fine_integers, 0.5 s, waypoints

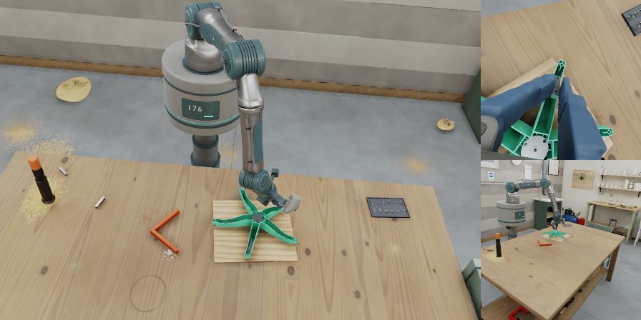R 461 333 64, -34 44 -83, 69 72 10, 10. Base. Camera 1497 188 1283, -71 -1 -70, -7 100 6
46060,33294,6352,-9356,-24385,-4129,1041,0,0,0

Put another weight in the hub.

46060,33294,5352,-9359,-24385,-4131,591,0,0,0
